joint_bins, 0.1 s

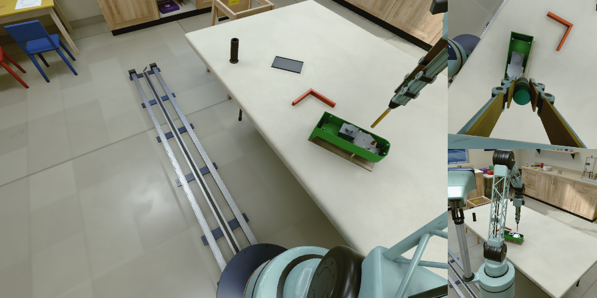R joints 29 13 121 1 47 -91, 522 -268 268, 1 2 -100, 88 -48 0, 32. Torso joints 7. Base. Head 2 57. Camera 50 213 664, 55 2 -84, 4 -100 0

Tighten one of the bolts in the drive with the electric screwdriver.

129 129 130 128 125 127 0 128 128 128 128 128 128
